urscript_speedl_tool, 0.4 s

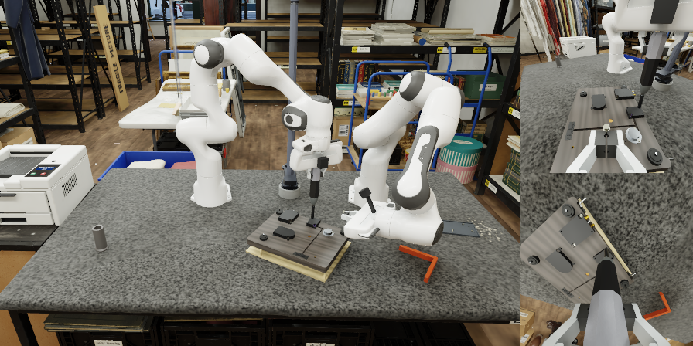R 205 620 1266, 0 100 -2, 92 0 40, 32. L 283 674 1070, -80 15 58, 59 0 81, 2. Camera 879, 0 44 90, 100 0 0

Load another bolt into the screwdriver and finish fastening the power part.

speedl(in_tool([0.000, 0.000, 0.000, 0.00, 0.00, 0.00]), a=5) # right
rq_move(184) # right
speedl(in_tool([0.013, -0.093, 0.048, 0.13, 0.12, -0.02]), a=5) # left
rq_move(246) # left
